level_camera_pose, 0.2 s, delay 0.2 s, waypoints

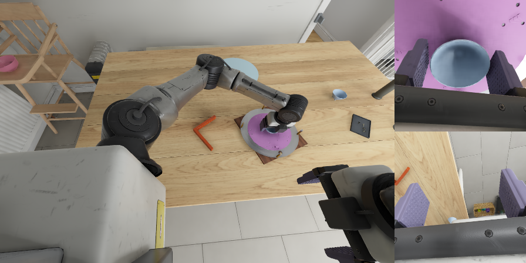R 210 280 8, 0 100 0, 8 0 -100, 94. L 337 585 357, 4 99 17, 100 -3 -5, 76. Base. Camera 625, 0 87 50, 100 0 0
R552570252500600500508500400094 L584646339504599517600497495076 B500500500

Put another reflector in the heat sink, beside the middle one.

L582635336505599516598498481076
